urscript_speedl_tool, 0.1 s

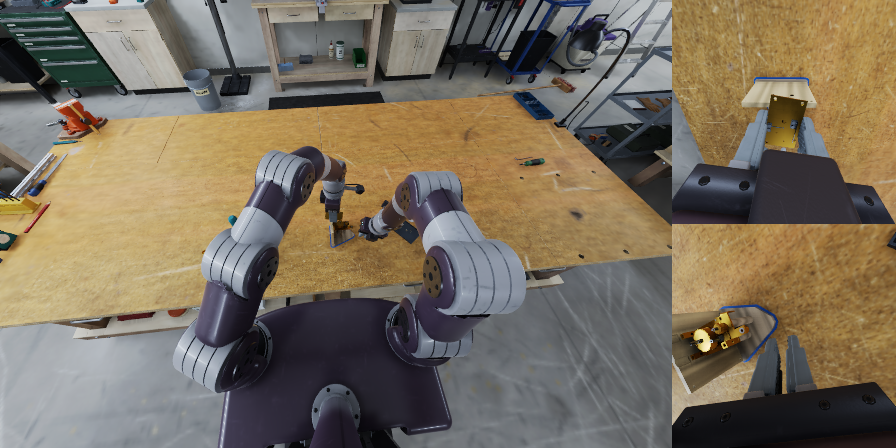R 110 767 447, -25 92 30, 94 30 -14, 12. L -8 692 489, 0 100 0, 11 0 99, 38. Base. Camera 846, 0 84 54, 100 0 0

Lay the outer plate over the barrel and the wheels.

speedl(in_tool([-0.008, 0.005, 0.020, 0.04, 0.05, 0.34]), a=5) # right
rq_move(223) # right
speedl(in_tool([-0.081, 0.012, 0.057, -0.03, 0.00, -0.49]), a=5) # left
rq_move(178) # left
set_base([0.000, 0.000, 0.00])
